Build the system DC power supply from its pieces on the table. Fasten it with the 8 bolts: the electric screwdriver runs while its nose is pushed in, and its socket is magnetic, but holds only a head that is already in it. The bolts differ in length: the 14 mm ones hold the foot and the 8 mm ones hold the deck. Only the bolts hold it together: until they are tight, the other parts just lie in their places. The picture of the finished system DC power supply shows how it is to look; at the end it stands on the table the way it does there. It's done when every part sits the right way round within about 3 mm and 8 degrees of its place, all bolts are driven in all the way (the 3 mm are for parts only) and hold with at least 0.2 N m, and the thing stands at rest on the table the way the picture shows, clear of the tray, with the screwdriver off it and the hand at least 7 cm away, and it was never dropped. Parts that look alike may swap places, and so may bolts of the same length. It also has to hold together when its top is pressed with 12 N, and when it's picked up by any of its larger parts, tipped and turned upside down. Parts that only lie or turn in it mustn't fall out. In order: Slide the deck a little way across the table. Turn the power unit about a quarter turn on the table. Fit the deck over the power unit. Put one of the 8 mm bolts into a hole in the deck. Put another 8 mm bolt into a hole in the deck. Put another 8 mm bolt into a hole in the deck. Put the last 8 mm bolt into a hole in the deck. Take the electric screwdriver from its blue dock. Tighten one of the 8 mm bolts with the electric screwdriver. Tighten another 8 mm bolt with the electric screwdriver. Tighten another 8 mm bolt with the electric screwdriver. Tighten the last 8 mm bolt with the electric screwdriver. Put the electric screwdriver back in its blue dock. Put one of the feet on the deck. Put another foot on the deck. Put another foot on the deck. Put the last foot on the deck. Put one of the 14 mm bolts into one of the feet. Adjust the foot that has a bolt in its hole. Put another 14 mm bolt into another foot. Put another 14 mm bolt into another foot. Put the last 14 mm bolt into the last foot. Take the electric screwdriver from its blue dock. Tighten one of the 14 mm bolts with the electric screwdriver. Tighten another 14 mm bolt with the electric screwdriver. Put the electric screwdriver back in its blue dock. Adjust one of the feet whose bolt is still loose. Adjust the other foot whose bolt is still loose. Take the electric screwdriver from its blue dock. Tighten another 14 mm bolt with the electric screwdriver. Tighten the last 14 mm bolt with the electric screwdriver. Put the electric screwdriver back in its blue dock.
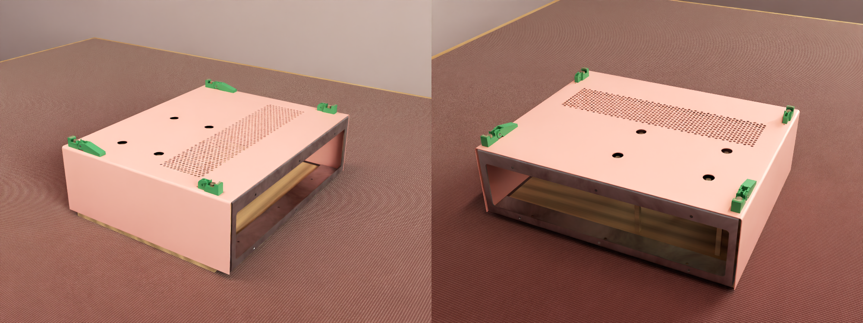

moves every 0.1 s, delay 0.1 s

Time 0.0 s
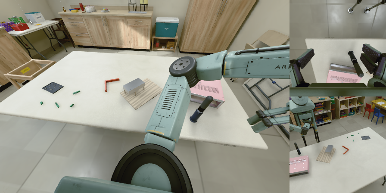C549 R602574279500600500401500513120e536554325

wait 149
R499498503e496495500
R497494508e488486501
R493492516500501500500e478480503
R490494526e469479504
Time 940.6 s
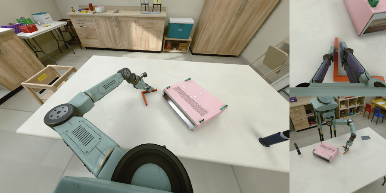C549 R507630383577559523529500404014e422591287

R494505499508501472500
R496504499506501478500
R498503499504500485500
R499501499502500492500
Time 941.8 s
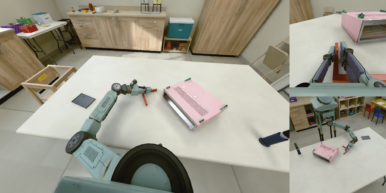C549 R505632382593526527528500404014e427617278

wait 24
R500500500500500500503
R502502500500500500503
R504503501500500500503
R505503502500500500495
R504502502500500500493
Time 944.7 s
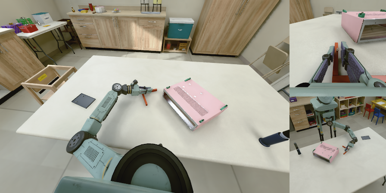C549 R507633383593526527528500404017e428618278

R502502501
hold
R500502501
hold
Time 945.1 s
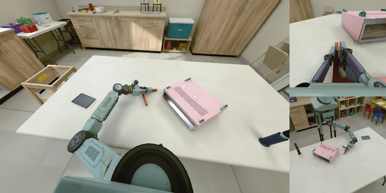C549 R507633383593525527528500404010e428618279

R500502500
R500502500500500501490
hold
hold
hold
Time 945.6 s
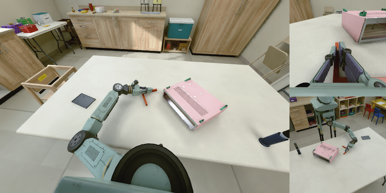C549 R507633383593526527528500404006e428618279

hold
hold
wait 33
R500500500
R501495500499500501500
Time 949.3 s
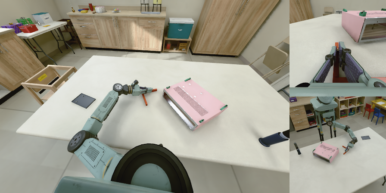C549 R507633383593526527528500404006e428618279

R504487501499500503500
R509477501498501508500
R513470500497502513500e487451518
R516463500496503517500
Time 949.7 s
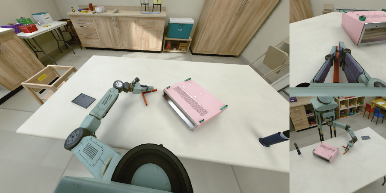C549 R510626383590534525527500404006e424605284

R518457500495503519500
R521456500495503520500
R524460501495504521500
R531466502495504522500
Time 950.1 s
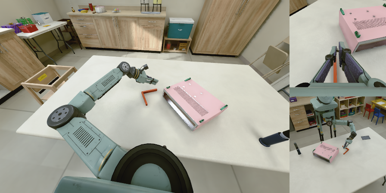C549 R518608384578561518522500402006e427573297

R537475502496503522500
R542489502497503521500
R547497503497503521500
R549501504497503521500
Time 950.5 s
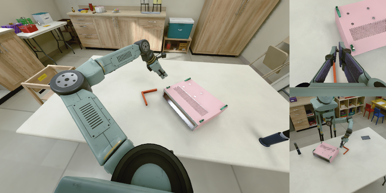C549 R535599385554584509516500401006e447550313

R548500503498503520500e563481533
R546501503499503520500
R548502502498503520500e573499528
R548502502498503520500
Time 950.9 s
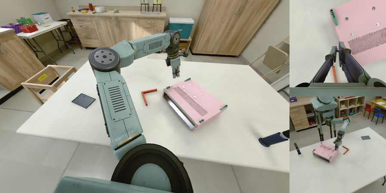C549 R556600386526597503511500401006e477544326

R547504501498503520500
R542504501499503518500
R534505502500503515500
R522507502500502511500
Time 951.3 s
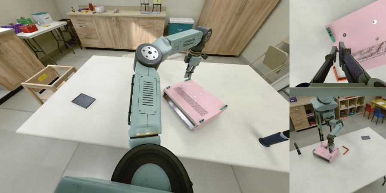C549 R576601387498600499507499400006e511546329

R512508500500501507500
R504506500
R501503500500500501500
R500501500
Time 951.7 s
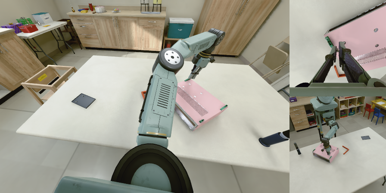C549 R581603387489599500506500400006e519548329

hold
hold
hold
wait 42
R502500503
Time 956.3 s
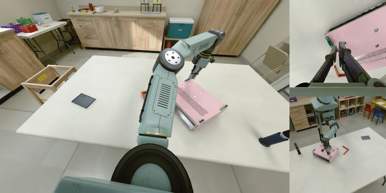C549 R581603387489599499506500400006e519548329

R504501507
R506504511
R507505514
R507505515
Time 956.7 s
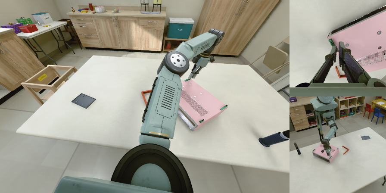C549 R583605391489599499506499400006e527552328

R507505513
R505506508
R502506503
R500504501
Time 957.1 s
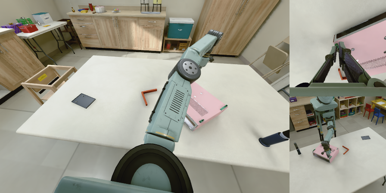C549 R585607395489599499506500400006e535556326

hold
R500500500
hold
hold
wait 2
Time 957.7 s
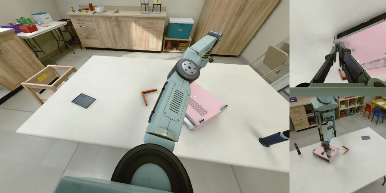C549 R585607395489599499506500400006e535556326

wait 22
R500501500
hold
R500502500
R500502500
R500503500
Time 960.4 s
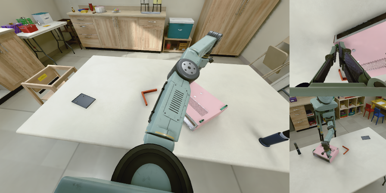C549 R585608395489599499506500400006e535557326

R500503499
R499503499
hold
hold
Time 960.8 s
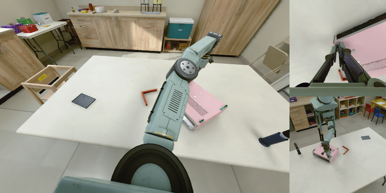C549 R585608395489599500506500400006e533556327

hold
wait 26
R500501500
R500499500
R500500500
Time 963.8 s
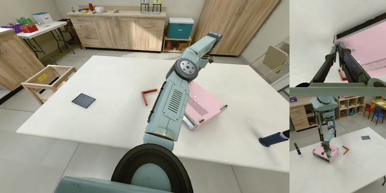C549 R585608395489599499506500400006e534556326

hold
R500502500
R500503500
hold
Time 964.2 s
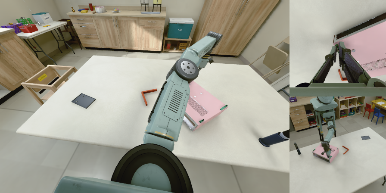C549 R585608395489599500506500400006e534557326

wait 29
R501502500
R501501500
R501499500
R500499501
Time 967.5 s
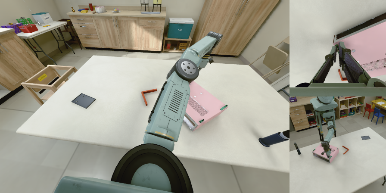C549 R585608395489599499506500400006e534557326

hold
R500501500
R500502500
R500503500
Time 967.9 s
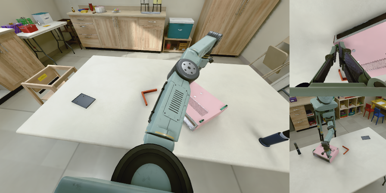C549 R585608395489599499506500400006e535557326

hold
hold
hold
hold
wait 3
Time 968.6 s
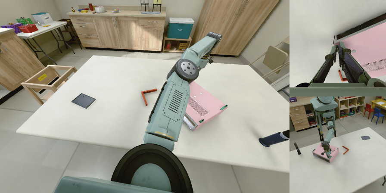C549 R585609395489599499506500400006e534557326

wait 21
R500501499
hold
R501501500
hold
hold
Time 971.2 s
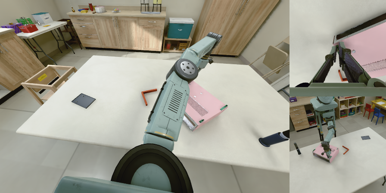C549 R585609395489599499506500400006e534557326

hold
hold
hold
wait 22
R500500500500500500514
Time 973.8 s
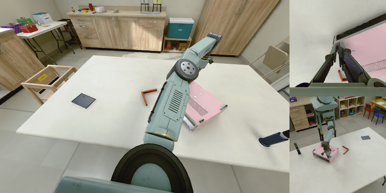C549 R585610395489599499506500400006e534557326

R500500500500500500507
hold
hold
R500500500500500500507
